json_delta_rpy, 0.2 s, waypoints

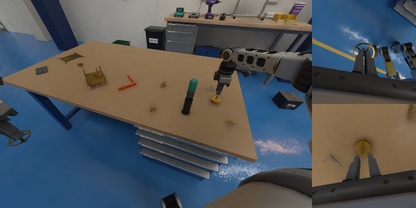R 484 -530 86, -2 -9 -100, -80 60 -4, 20. L 421 300 195, -1 -1 -100, -40 -92 1, 4. Base. Head -20 45. Camera 117 -27 500, 67 -24 -71, -34 -94 0

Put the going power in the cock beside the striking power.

{"right": {"position": {"x": -1.2, "y": -6.7, "z": 0.0}, "rotation": {"roll": 3.4, "pitch": -0.9, "yaw": -8.0}, "grip": 0.14}, "left": {"position": {"x": -0.1, "y": 0.0, "z": 0.1}, "grip": 0.00}, "head": {"pan": 0.1, "tilt": 0.0}}
